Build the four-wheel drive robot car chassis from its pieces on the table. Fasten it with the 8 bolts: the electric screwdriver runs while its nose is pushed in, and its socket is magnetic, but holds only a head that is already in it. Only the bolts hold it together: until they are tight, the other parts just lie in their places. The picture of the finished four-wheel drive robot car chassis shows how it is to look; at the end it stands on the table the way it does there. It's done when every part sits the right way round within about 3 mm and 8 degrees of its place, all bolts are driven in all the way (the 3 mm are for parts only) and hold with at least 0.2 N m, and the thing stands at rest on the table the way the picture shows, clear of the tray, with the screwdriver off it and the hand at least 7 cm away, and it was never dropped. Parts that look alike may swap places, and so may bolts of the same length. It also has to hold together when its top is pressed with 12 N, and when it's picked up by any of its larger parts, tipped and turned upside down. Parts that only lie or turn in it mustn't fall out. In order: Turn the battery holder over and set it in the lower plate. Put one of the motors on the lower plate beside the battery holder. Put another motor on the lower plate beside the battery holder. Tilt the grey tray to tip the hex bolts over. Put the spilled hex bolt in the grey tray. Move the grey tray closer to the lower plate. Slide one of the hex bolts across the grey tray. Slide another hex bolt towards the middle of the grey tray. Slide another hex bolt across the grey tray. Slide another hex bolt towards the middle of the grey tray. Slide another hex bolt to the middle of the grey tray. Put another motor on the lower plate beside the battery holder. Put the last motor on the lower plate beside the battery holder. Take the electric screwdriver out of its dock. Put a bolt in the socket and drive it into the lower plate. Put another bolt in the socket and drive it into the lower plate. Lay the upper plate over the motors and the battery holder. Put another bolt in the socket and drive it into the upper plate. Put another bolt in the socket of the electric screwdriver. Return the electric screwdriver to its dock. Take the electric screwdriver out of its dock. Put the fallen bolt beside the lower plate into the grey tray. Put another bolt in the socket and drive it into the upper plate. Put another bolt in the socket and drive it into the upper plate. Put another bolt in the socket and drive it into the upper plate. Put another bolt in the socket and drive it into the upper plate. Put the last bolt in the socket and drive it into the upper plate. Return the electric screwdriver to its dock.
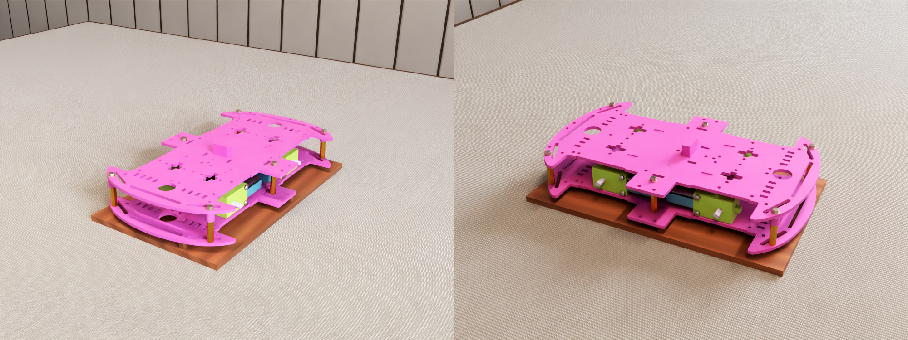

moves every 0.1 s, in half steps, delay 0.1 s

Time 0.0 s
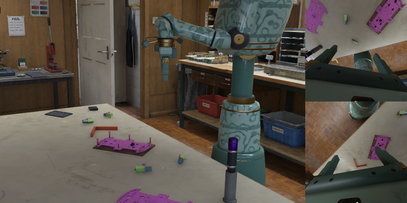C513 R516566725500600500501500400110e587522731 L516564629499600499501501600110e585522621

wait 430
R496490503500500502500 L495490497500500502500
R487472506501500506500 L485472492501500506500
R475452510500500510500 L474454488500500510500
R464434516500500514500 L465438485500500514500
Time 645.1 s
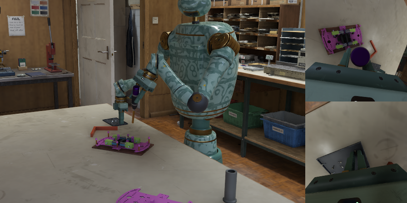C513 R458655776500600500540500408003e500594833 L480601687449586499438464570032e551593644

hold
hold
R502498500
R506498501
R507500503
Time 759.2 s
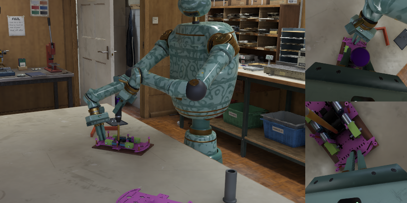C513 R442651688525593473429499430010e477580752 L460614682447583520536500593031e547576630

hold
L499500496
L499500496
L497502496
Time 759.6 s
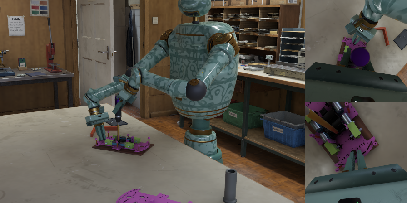C513 R442651688525593473429499430010e477580752 L460614681448583521536499593031e547576630

L497502496
L497500496496500503500
L498500498
hold
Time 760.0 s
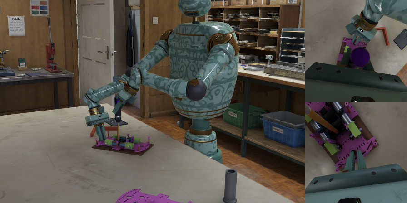C513 R442651688525593473429499430010e477580752 L459614681448583521536499593031e546576630

L500502502
hold
L500500502
hold
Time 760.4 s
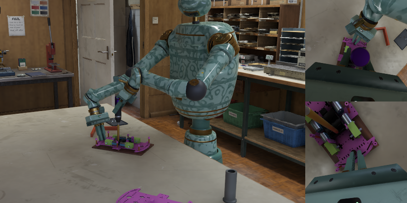C513 R442651688525593473429499430010e477580752 L460614682447582520536500593031e546576630

L498500502
hold
L500500498
L499500496
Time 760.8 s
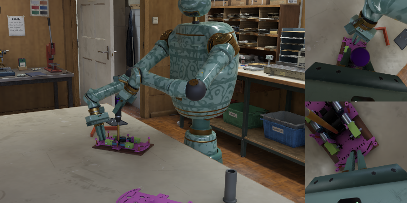C513 R442651688525593473429499430010e477580752 L460614682447582521536500593031e546576630

L499502496
hold
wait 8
L502502500
L502500502
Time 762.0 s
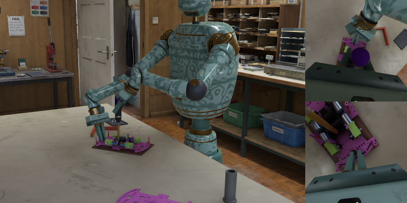C513 R442651688525593473429499430010e477580752 L460614682447582521536499593031e547576630

L502502500
L500502498
L499500496
hold
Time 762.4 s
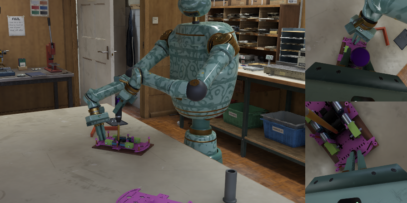C513 R442651688525593473429499430010e477580752 L460614682447582521536500593031e547576630

L499502496
L499502494
hold
L497500494
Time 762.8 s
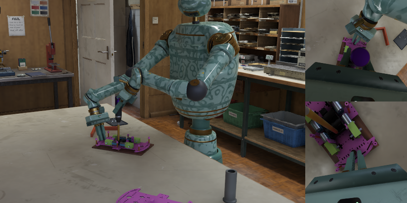C513 R442651688525593473429499430010e477580752 L460614681447582521536499593031e547576630

L497502496
L498502500
hold
L500500502
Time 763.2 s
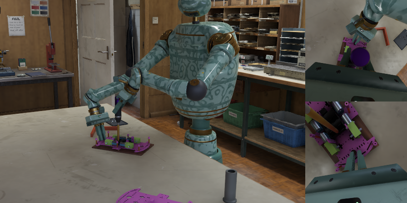C513 R442651688525593473429499430010e477580752 L460614681447582521536499593031e547576630

hold
L500502502
L500502502
L500500502
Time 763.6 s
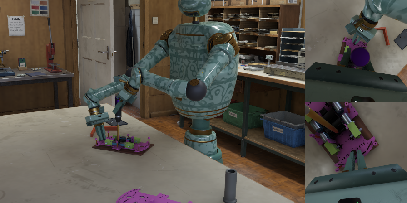C513 R442651688525593473429499430010e477580752 L460614682447582520536500593031e547576630

hold
L498500498
hold
L497502496
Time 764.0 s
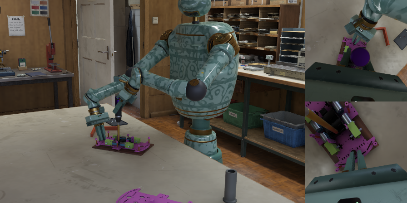C513 R442651688525593473429499430010e477580752 L460614682447582521536499593031e547576630

L497500496
L497500496
L497502496
hold
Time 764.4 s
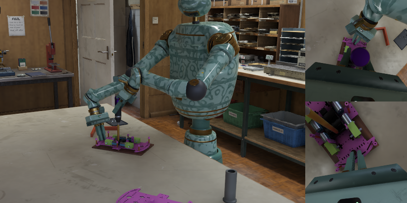C513 R442651688525593473429499430010e477580752 L460614681448583521536499593031e546576630

L500500498
hold
L500500500
L500502500
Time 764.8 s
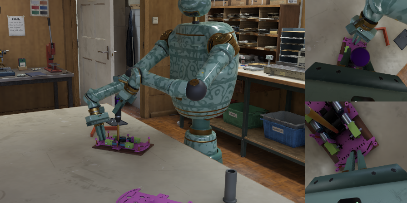C513 R442651688525593473429499430010e477580752 L460614681447582521536499593031e547576630

hold
L500502500
hold
hold
hold
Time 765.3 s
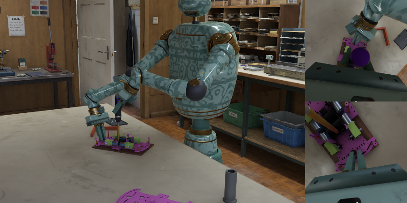C513 R442651688525593473429499430010e477580752 L460614681447582520536500593031e547576630

hold
hold
hold
L500500500
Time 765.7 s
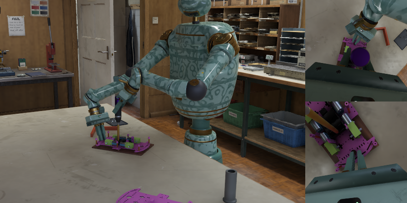C513 R442651688525593473429499430010e477580752 L460614681447582521536500593031e547576630

L500494498
L500490498
L500486500
L502486502
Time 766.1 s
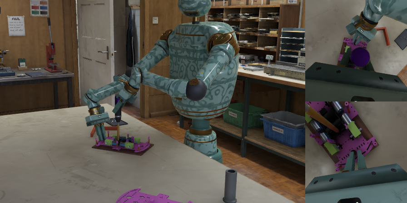C513 R442651688525593474429500430010e477580752 L460612681447582520536501593031e546576630

hold
hold
hold
hold
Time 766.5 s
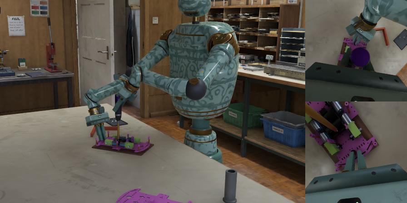C513 R442651688525593474429500430010e477580752 L460612681447582520536501593031e546575630

L500498502
hold
hold
hold
hold
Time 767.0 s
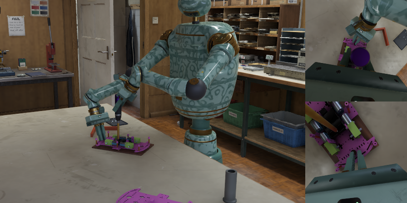C513 R442651688525593474429500430010e477580752 L460612681447582520536501593031e546575630

hold
hold
hold
hold
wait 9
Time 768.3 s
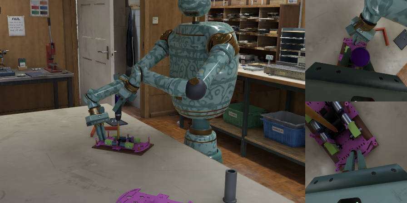C513 R442651688525593474429500430010e477580752 L460612681447582520536501593031e546575630

hold
hold
hold
hold
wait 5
